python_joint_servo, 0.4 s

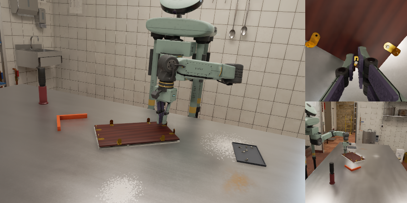R joints -76 97 78 125 78 96 -31, 601 85 46, 0 0 -100, -32 -95 0, 6. Torso joints 543. Base. Camera 1493 331 403, -91 -30 -29, -34 94 8
arm.servo_j([-1.329, 1.686, 1.369, 2.181, 1.358, 1.669, -0.544])
arm.gripper.move(0.006)
torso.move(0.543)
base.move(0.000, 0.000, 0.000)

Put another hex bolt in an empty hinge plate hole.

arm.servo_j([-1.333, 1.672, 1.394, 2.195, 1.385, 1.651, -0.548])
arm.gripper.move(0.000)
